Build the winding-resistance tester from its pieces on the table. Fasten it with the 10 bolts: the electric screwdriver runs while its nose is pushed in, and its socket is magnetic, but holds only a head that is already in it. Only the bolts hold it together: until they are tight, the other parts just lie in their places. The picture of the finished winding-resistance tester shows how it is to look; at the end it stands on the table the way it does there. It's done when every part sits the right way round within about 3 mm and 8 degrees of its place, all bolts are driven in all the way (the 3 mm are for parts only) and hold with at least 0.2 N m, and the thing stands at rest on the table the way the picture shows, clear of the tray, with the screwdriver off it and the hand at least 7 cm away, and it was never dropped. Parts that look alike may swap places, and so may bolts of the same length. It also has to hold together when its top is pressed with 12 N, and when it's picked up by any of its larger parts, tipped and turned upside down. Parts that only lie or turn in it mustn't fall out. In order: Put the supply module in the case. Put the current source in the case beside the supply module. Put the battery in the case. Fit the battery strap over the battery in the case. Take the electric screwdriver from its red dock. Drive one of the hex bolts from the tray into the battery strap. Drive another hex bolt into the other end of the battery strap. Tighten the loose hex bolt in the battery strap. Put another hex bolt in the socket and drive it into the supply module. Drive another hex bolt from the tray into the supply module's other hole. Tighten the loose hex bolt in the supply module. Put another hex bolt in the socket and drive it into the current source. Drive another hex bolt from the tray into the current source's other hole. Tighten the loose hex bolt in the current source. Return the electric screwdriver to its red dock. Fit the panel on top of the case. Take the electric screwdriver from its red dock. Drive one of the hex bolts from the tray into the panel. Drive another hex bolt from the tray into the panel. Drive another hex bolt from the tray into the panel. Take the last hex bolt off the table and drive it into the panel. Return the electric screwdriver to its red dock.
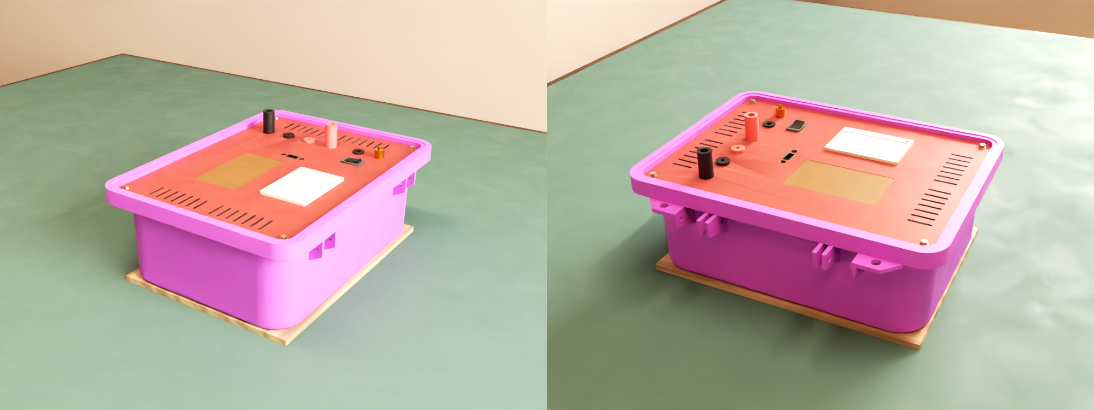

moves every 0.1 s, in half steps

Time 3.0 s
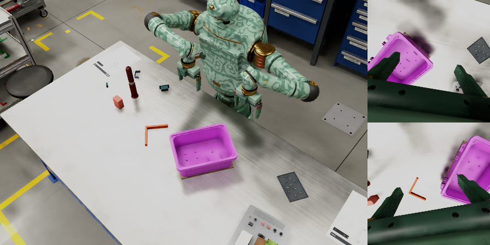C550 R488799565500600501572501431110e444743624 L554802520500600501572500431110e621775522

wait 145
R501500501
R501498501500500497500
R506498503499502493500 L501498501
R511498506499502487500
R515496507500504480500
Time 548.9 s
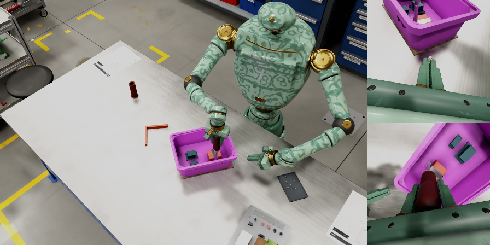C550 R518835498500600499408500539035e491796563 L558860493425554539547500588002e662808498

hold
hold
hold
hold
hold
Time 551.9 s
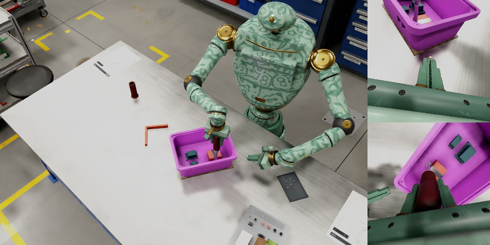C550 R518835498500600499408500539035e491796563 L558860493425554539547500588002e662808498

hold
hold
hold
hold
hold
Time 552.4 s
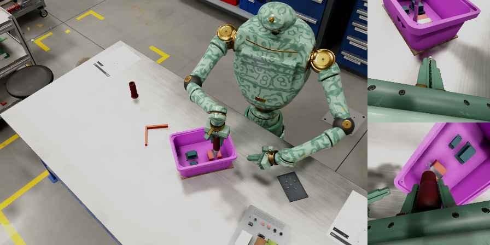C550 R518835498500600499408500539035e491796563 L558860493425554539547500588002e662808498

hold
hold
hold
hold
hold
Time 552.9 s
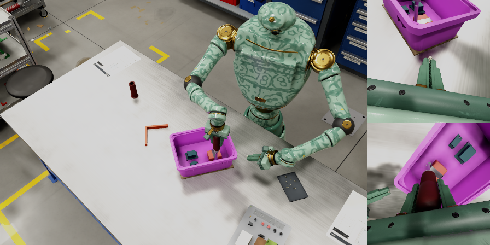C550 R518835498500600499408500539035e491796563 L558860493425554539547500588002e662808498

hold
hold
hold
hold
hold
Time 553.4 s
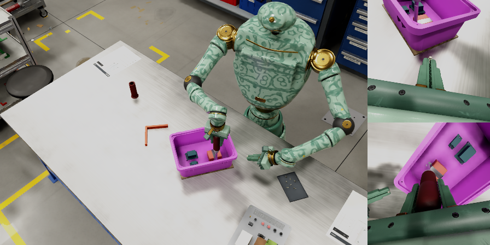C550 R518835498500600499408500539035e491796563 L558860493425554539547500588002e662808498

hold
hold
hold
hold
hold
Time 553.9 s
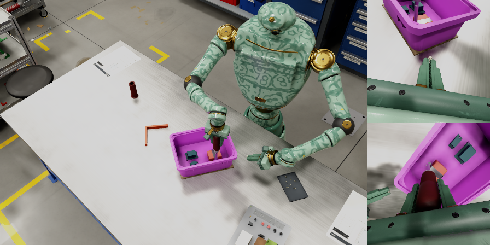C550 R518835498500600499408500539035e491796563 L558860493425554539547500588002e662808498

hold
hold
hold
hold
hold
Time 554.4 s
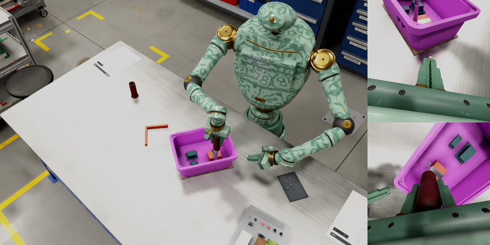C550 R518835498500600499408500539035e491796563 L558860493425554539547500588002e662808498

hold
hold
hold
hold
hold
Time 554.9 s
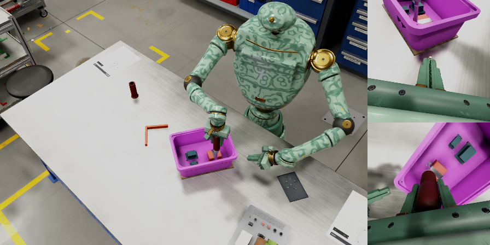C550 R518835498500600499408500539035e491796563 L558860493425554539547500588002e662808498

hold
hold
hold
hold
hold
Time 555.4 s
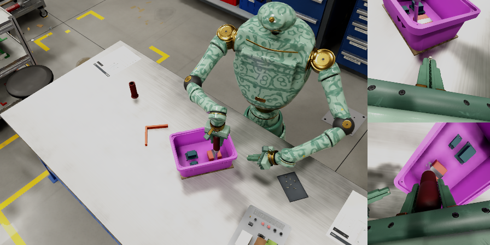C550 R518835498500600499408500539035e491796563 L558860493425554539547500588002e662808498

hold
hold
hold
hold
hold
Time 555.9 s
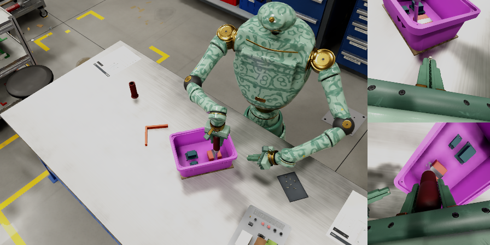C550 R518835498500600499408500539035e491796563 L558860493425554539547500588002e662808498

hold
hold
hold
hold
hold
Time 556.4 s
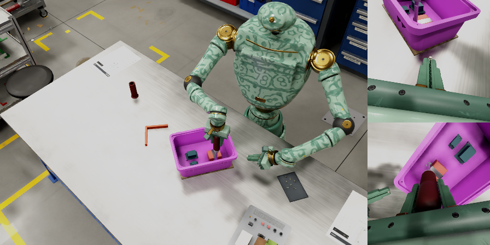C550 R518835498500600499408500539035e491796563 L558860493425554539547500588002e662808498

hold
hold
hold
hold
hold
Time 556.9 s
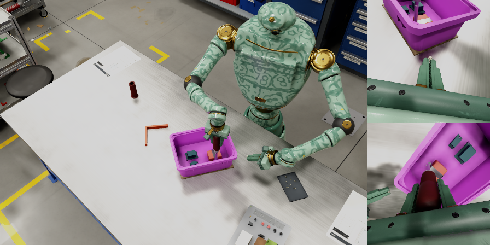C550 R518835498500600499408500539035e491796563 L558860493425554539547500588002e662808498

R503502503
R503500503
R503492503
R501484501
R503470497501504499500
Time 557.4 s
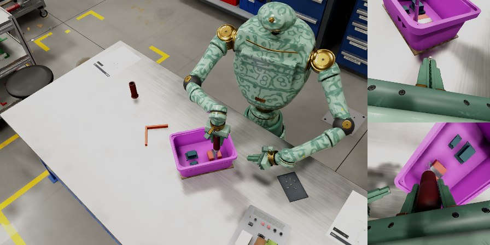C550 R518834498500600499408500539035e491795563 L558860492425554539547500588002e662808498

R506450494501510499500
R507442493500522500500
R507442493499536501500
R507446502499550501500
R507450513500562500500
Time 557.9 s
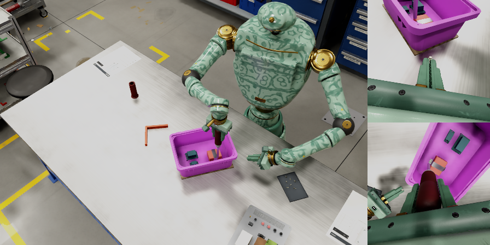C550 R520820497500600499422500562035e489783560 L558860492425554539547500588002e662808498

R504458524500568500500
R501466533500572500500e471462519
R499476540500572500500
R498484544500572500500
R495492547501572499500
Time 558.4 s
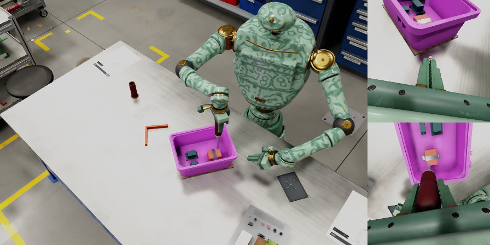C550 R520813504499600499470501595035e482772565 L558860492425554539547500588002e662809498

R494500548501572499500
R488510542501570501500
R485520537501568501500
R483534528500560500500
R480546519500548500500
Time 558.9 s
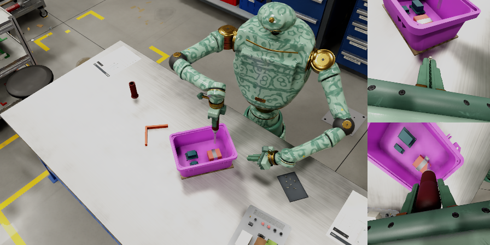C550 R517817516499600500539501592035e474768574 L558860492425554539547500588002e662809498

R481552510501532499500
R484548501500518500500
R490536501
R496522501500502500500
R500508500
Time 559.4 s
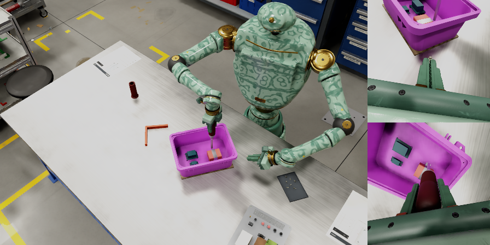C550 R513829517499600500554500584035e473774576 L558860492425554539547500588002e662808498

hold
R501498501
hold
hold
R500496500
hold
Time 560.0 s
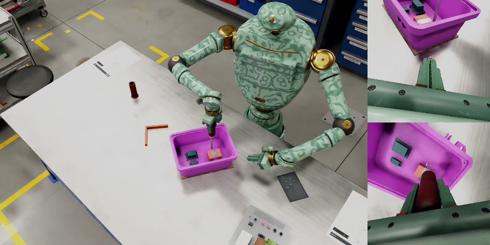C550 R513830517499600500554500584035e473775576 L558860492425554539547500588002e662809498

hold
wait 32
R501498501
R503502497e503510497
R506504494
R506504494
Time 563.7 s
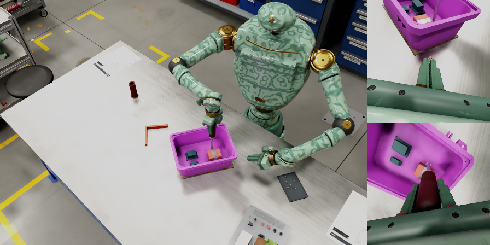C550 R514831516499600500554500584035e474776575 L558860492425554539547500588002e662809498

R504504496
R503504500
R501504501
hold
R500500500
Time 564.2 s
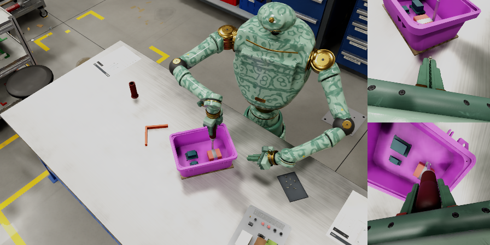C550 R514833515499600500554500584035e474778575 L558860492425554539547500588002e662809498

hold
R501500501
hold
R501496501
hold
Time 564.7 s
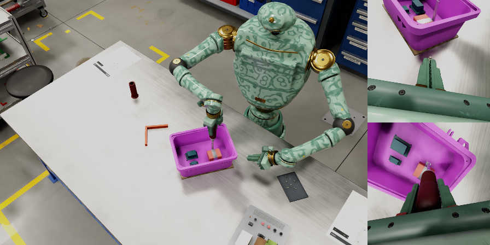C550 R514833515499600500554500584035e474778575 L558860492425554539547500588002e662809498

hold
hold
hold
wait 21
R500498500
R499500499
